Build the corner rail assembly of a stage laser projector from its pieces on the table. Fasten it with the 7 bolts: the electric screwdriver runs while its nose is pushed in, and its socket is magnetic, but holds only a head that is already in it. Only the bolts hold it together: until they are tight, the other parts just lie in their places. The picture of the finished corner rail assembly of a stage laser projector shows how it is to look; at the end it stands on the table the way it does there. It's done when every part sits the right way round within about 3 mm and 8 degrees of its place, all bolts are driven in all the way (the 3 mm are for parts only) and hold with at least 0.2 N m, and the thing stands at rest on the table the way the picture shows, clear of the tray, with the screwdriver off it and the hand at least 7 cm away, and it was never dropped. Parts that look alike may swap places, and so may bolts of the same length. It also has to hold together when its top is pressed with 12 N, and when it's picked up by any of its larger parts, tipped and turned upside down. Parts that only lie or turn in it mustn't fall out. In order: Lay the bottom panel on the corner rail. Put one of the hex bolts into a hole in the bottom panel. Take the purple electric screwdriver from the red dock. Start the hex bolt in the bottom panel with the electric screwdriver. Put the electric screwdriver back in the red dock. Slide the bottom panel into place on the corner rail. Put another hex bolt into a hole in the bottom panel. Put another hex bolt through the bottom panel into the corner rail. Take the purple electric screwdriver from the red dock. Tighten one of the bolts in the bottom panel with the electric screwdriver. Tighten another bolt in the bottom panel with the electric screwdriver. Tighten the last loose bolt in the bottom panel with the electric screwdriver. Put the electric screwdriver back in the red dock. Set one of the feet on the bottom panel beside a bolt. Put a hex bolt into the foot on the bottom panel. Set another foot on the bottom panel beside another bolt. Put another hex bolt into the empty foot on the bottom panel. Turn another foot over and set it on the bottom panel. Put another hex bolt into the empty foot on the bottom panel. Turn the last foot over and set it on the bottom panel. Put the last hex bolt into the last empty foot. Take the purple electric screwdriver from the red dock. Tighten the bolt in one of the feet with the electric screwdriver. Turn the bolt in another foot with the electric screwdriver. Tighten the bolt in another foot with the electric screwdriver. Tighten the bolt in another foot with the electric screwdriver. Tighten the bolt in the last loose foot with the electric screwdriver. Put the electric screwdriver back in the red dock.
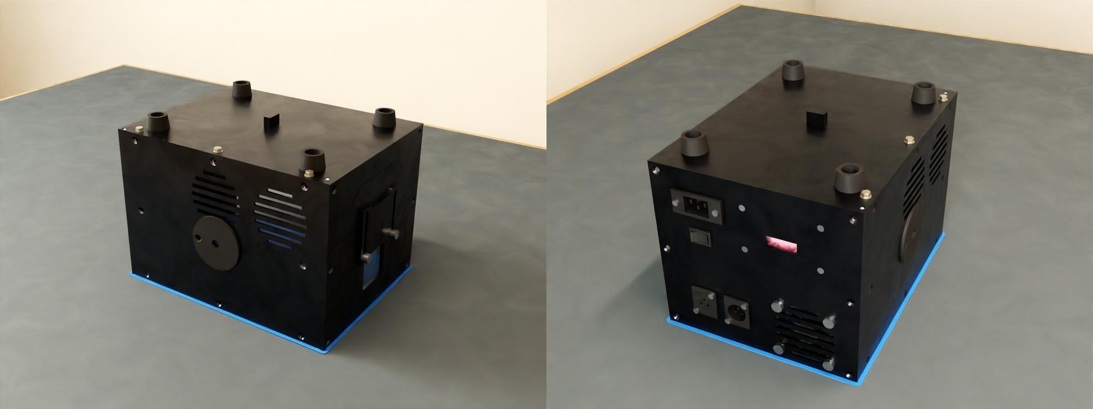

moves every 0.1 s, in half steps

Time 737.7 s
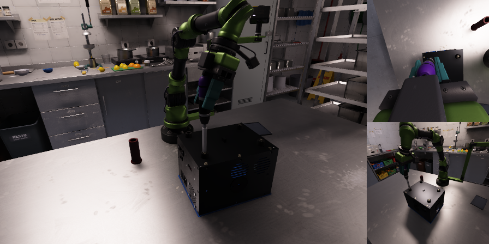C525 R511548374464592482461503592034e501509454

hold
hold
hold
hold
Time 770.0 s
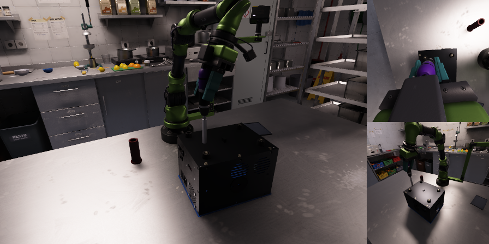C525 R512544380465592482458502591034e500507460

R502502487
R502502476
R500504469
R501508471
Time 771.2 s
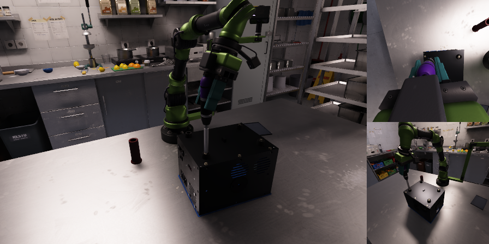C525 R512548373465592482458502591034e502510453

hold
hold
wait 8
R503506501
R503508501
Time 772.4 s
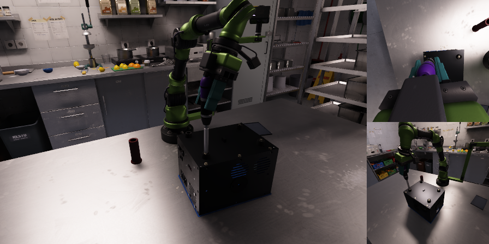C525 R512548373465592482458502591034e502510453

R502510499
R502510499
hold
hold
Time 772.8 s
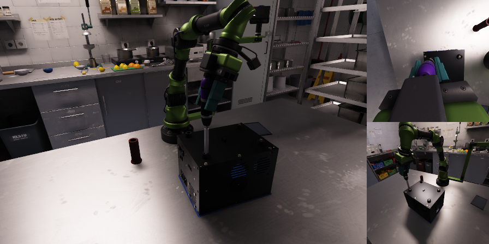C525 R512548373465592482458502591034e502510453

R501508502
hold
hold
hold
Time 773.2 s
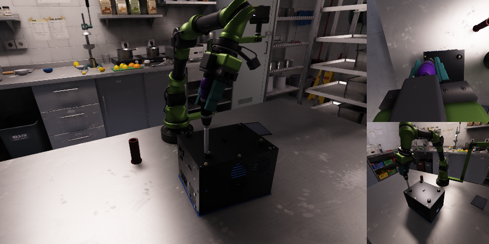C525 R512549373465592482458502591034e502510454

R500504500
R497492499
hold
R500496500
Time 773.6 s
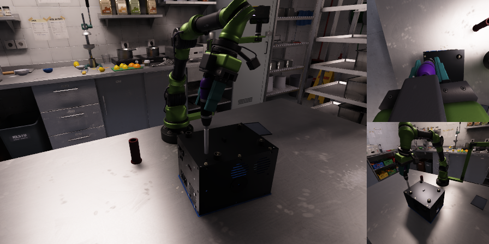C525 R512548373466592482458502591034e502510453

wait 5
R502496499
R501496495
R499496491
R498498489
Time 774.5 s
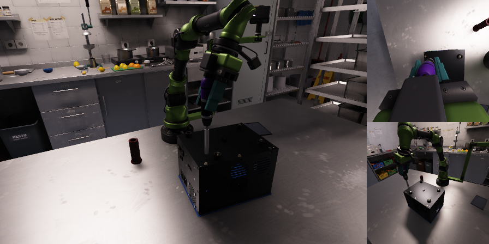C525 R512548372466592482458502591034e503511452

R499500491
R499500491
R500498493
hold
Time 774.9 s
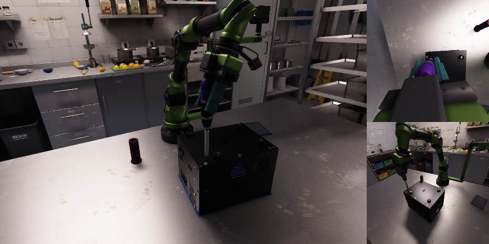C525 R512548370465592482458502591034e503512450

R502502499
R500504500
R500504500
R500502500
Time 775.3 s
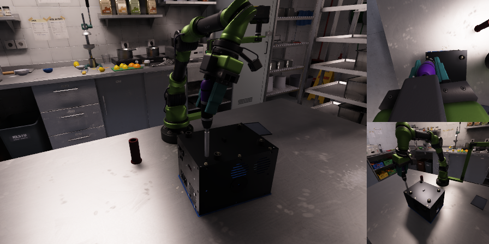C525 R512549370465592482458502591034e503512450

R500502500
hold
hold
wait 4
R501502502
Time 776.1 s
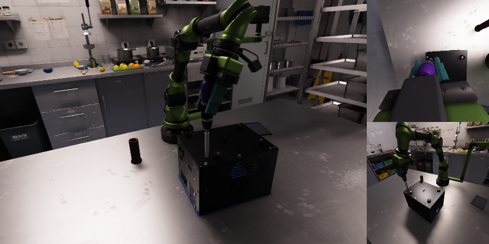C525 R512549370465592482458502591034e503512450

R501506502
R500506500
R500504500
R501504502
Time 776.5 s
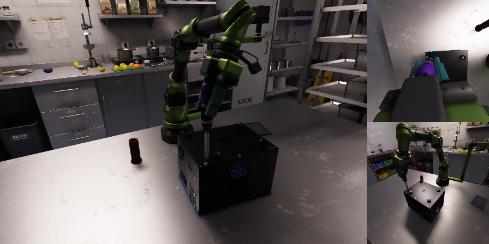C525 R512551370465592482458502591034e503512451

R501506502
R502506499
R502504499
R501504502
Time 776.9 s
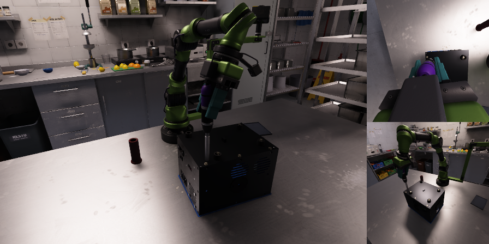C525 R513552370465592482458502591034e503512451

R501504502
R500508500
R500510500
hold
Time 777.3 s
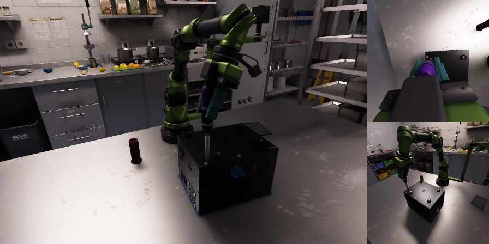C525 R513552370465592482458502591034e503511451

R500508500
R500510500502500499500
hold
R500510500
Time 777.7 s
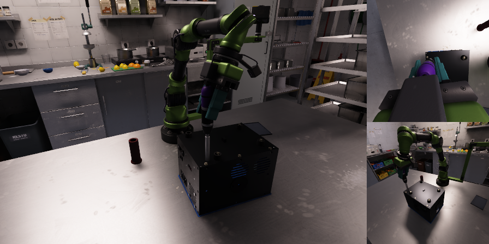C525 R513553370466592481457503590034e503511452

hold
hold
hold
R501510502
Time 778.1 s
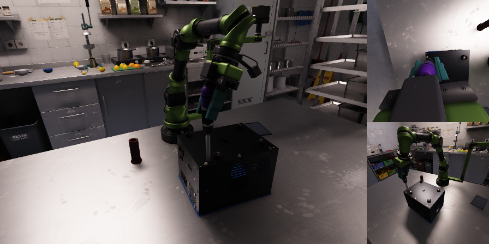C525 R512553370466592481458503591034e503511452

R501512502
R501510502
hold
R500510500
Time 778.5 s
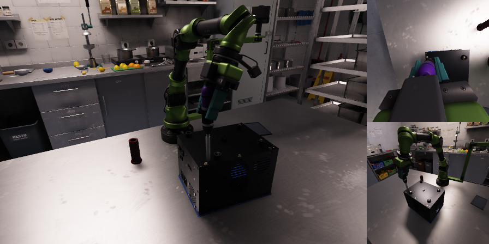C525 R513553370466592481458503591034e503511452

hold
hold
hold
hold
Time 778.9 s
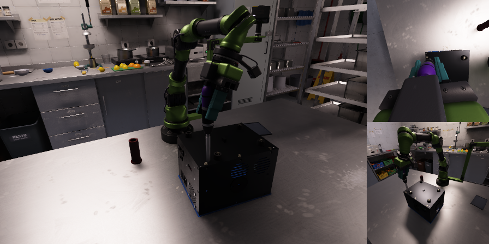C525 R513553370466592481458503590034e503511452

hold
hold
R500510500
hold
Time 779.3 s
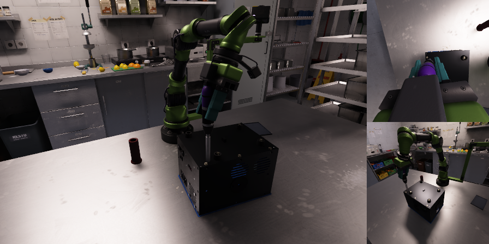C525 R512553370465592481458502591034e503511452

R503512501
hold
R500510500
hold
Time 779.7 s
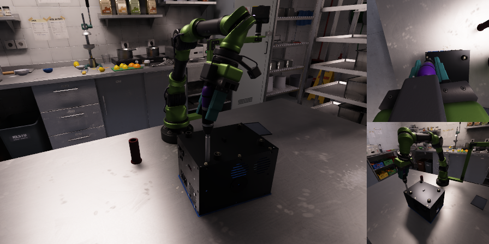C525 R512553370465592481458503591035e502511452

hold
hold
R503510501
hold
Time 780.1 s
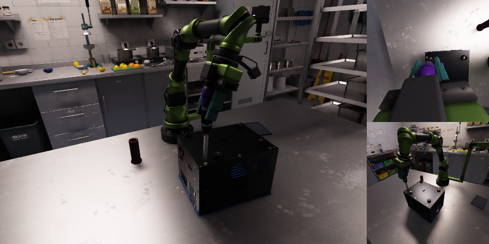C525 R512554370465592482458502591034e503511451

R502510499
hold
hold
Re542502515
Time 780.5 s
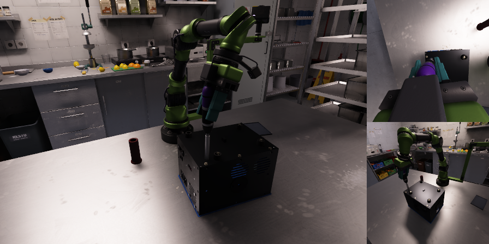C525 R513554370466592482458502591034e502511451

hold
hold
hold
hold
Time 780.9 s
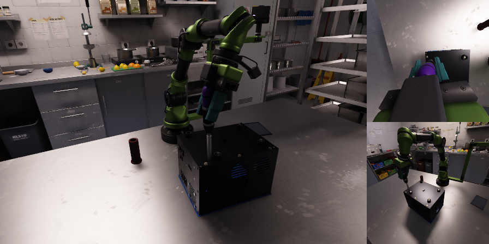C525 R513554370466592481458503591035e508511453

hold
hold
hold
hold
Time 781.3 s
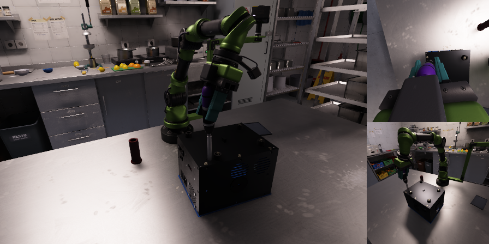C525 R512554370466592481458503591035e508511454

hold
hold
hold
hold
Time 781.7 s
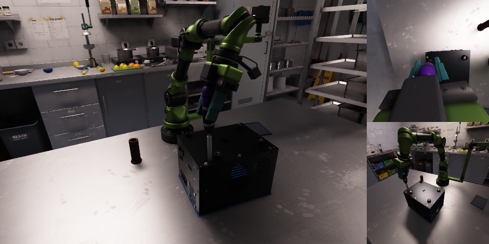C525 R512554370466592481458503591035e508511454

hold
hold
hold
hold
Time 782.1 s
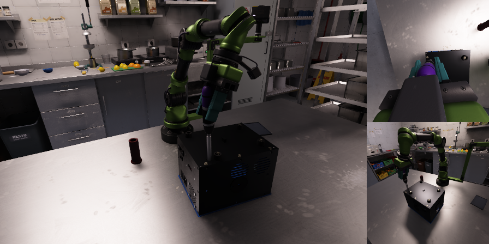C525 R512554370466592481458503591035e508511454

hold
hold
hold
hold
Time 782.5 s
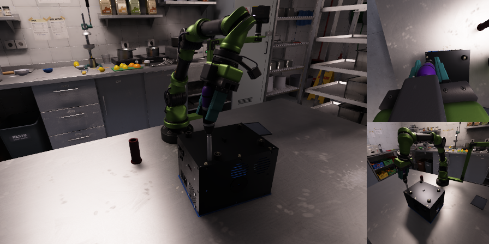C525 R512554370466592481458503591035e508511454

hold
hold
hold
hold
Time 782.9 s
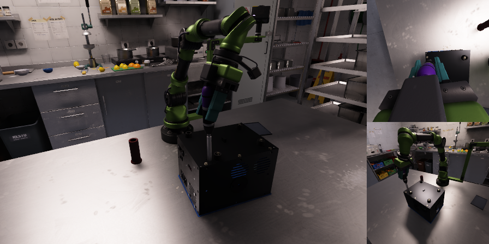C525 R512554370466592481458503591035e508511454

hold
hold
hold
hold
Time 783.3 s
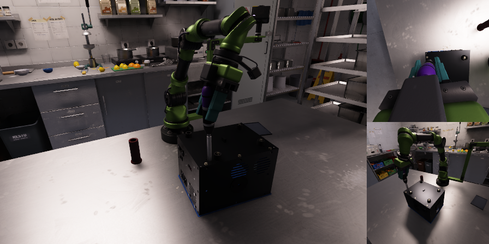C525 R512554370465592481458503591035e508511454

hold
hold
hold
hold
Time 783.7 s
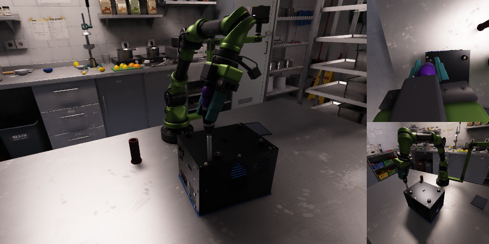C525 R512554370465592481458503591035e508511454

hold
hold
hold
hold
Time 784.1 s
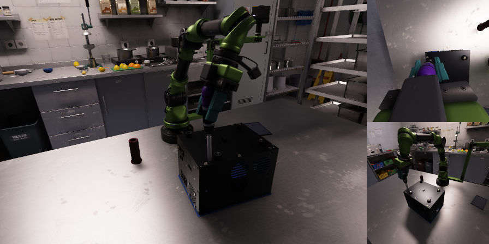C525 R512554370465592481458503591035e508511454

hold
hold
hold
hold
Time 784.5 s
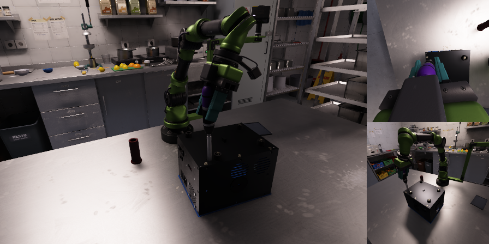C525 R512554370465592481458503591035e508511454

hold
hold
hold
hold
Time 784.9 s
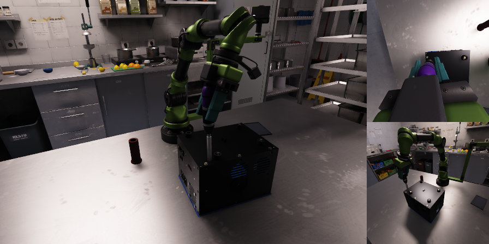C525 R512554370465592481458503591035e508511454

hold
hold
hold
hold
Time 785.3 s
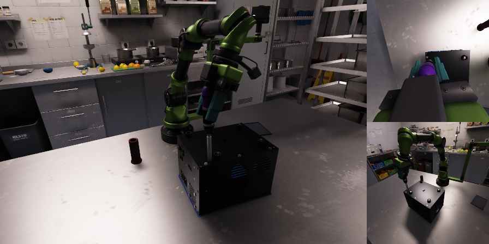C525 R512554370465592481458503591035e508511453

hold
hold
hold
hold
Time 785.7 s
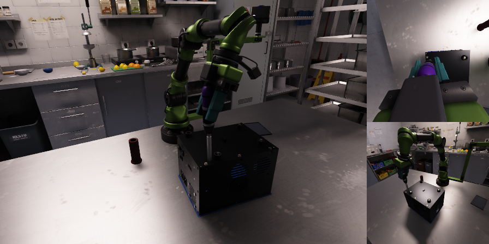C525 R512554370466592481458503591035e508511454

hold
hold
hold
hold
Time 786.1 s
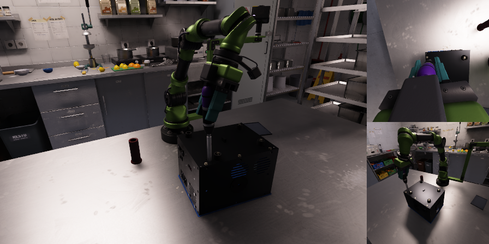C525 R512554370466592481458503591035e508511453

hold
hold
hold
hold
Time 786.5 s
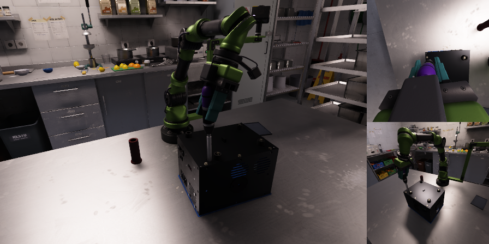C525 R512554370466592481458503591035e508511453

hold
hold
hold
hold
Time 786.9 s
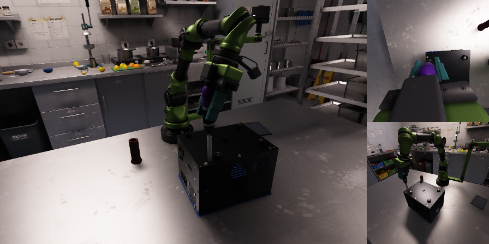C525 R512554370466592481458503591035e508511454

hold
hold
hold
hold
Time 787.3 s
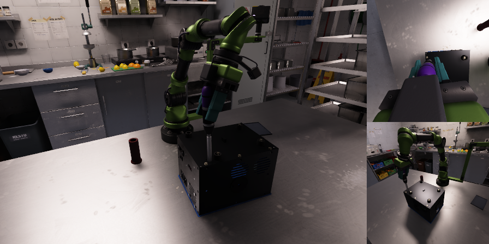C525 R512554370465592481458503591035e508511453

hold
hold
hold
hold
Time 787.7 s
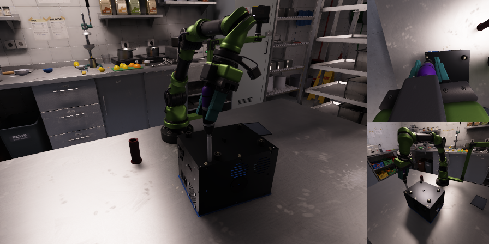C525 R512554370465592481458502591035e508511453

hold
hold
hold
hold
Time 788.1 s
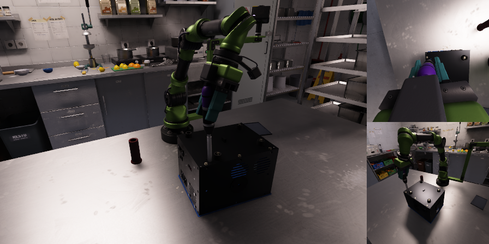C525 R512554370465592481458503591035e508511453

hold
hold
hold
hold
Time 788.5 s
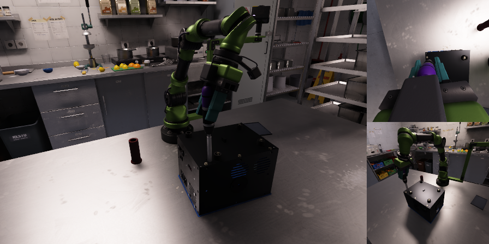C525 R512554370465592481458503591035e508511453

hold
hold
hold
hold
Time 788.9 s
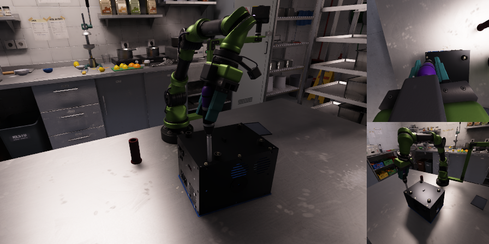C525 R512554370465592481458503591035e508511453

hold
hold
hold
hold
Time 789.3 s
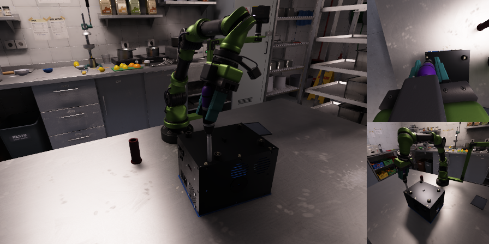C525 R512554370465592481458502591035e508511453

hold
hold
hold
hold
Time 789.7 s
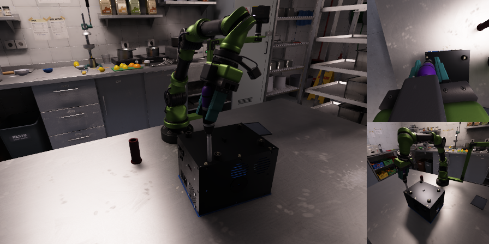C525 R512554370465592481458502591035e508511453

hold
hold
hold
hold
